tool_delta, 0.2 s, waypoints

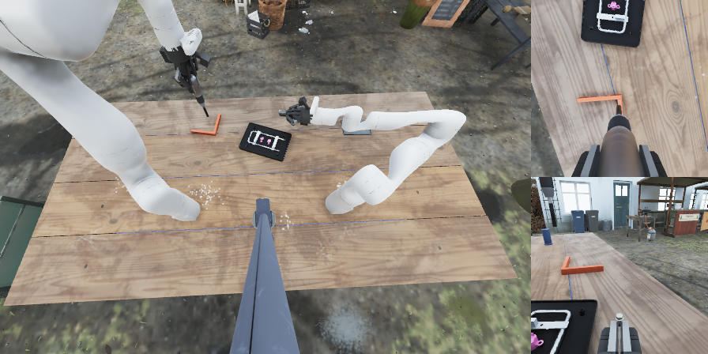R 92 700 610, -91 26 33, 34 0 94, 2. L -264 476 550, 0 100 0, -21 0 -98, 34. Camera 800, 0 93 36, 100 0 0

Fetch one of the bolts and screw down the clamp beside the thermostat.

R499500500500500500498 L551479501501500506466
